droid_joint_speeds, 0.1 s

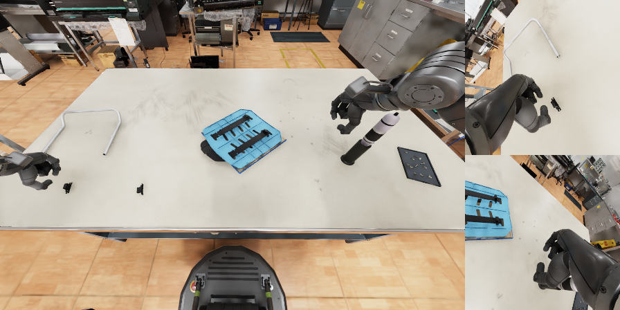R joints 92 69 -66 119 68 -82 48, 499 -298 934, 0 -1 -100, 100 0 0, 16, tips 17 26 106, 17 69 108, 6 43 74, -10 40 66, -21 39 60. L joints 111 105 -104 108 72 -63 19, 371 565 813, -16 6 -98, -96 -23 15, 9, tips 17 -30 106, 18 -64 108, 7 -44 74, -10 -40 66, -21 -39 60. Torso joints 179. Base. Camera 155 2 1251, 59 1 -81, 1 -100 0

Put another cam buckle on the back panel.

[0.14, 0.00, 0.09, -0.01, 0.14, -0.12, -0.03, 0.83, 0.000, 0.000, 0.000, 0.000, 0.000, 0.000, 0.000, 0.000, 0.000, 0.000, 0.000, 0.000, 0.000, 0.000, 0.000, 0.12, -0.21, 0.03, 0.18, -0.52, -0.83, 1.39, 0.91, 0.000, 0.000, 0.000, 0.000, 0.000, 0.000, 0.000, 0.000, 0.000, 0.000, 0.000, 0.000, 0.000, 0.000, 0.000, -0.045, 0.000, 0.000, 0.00]
